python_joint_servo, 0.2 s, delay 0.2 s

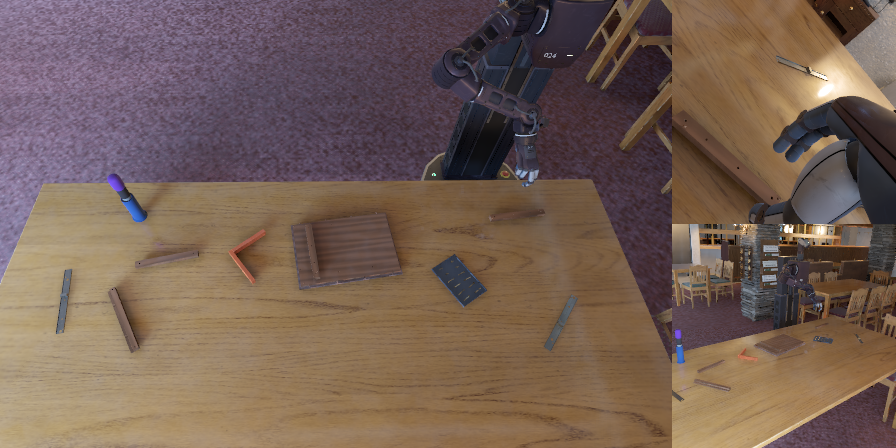R joints 85 52 -112 126 31 -61 83, 450 -125 148, 1 1 -100, 98 20 1, 43, tips 13 12 104, 20 67 105, 6 68 105, -8 33 55, -18 33 50. Torso joints 698. Base. Camera 1259 -749 1180, -52 2 -85, 2 100 2
arm.servo_j([1.478, 0.909, -1.960, 2.204, 0.548, -1.063, 1.457])
arm.gripper.move(0.043)
arm.move_thumb(0.013, 0.012, 0.104)
arm.move_index(0.020, 0.067, 0.105)
arm.move_middle(0.006, 0.068, 0.105)
arm.move_ring(-0.008, 0.033, 0.055)
arm.move_little(-0.018, 0.033, 0.050)
torso.move(0.698)
base.move(0.000, 0.000, 0.000)

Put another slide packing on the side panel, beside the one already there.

arm.servo_j([1.281, 0.834, -1.931, 2.081, 0.211, -1.062, 1.615])
arm.gripper.move(0.038)
arm.move_thumb(0.013, 0.016, 0.104)
arm.move_index(0.020, 0.065, 0.105)
arm.move_middle(0.005, 0.067, 0.105)
arm.move_ring(-0.008, 0.034, 0.055)
arm.move_little(-0.018, 0.033, 0.049)
